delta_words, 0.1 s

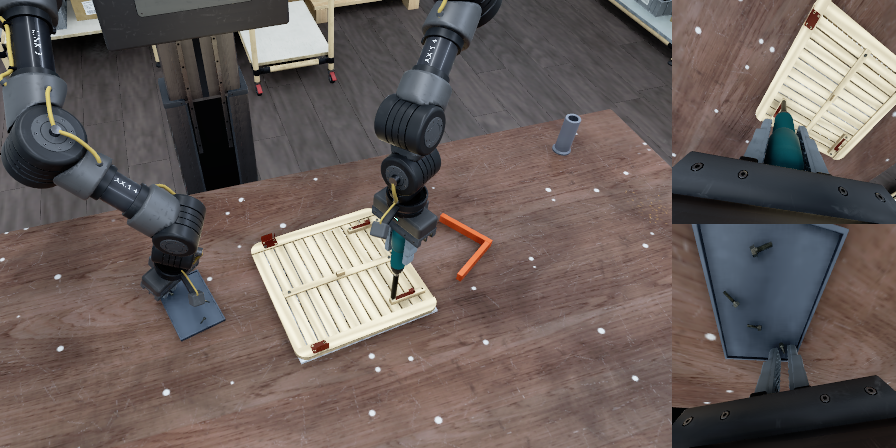R -343 989 711, -31 93 22, -58 0 -82, 11. L 123 824 681, 0 100 0, -67 0 75, 34. Base. Camera 1007, 1 74 67, 100 -1 0

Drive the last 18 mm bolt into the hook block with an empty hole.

R right 0 close 4 L left 1 down 2 away 1 tipaway 0 close 34 B500500500
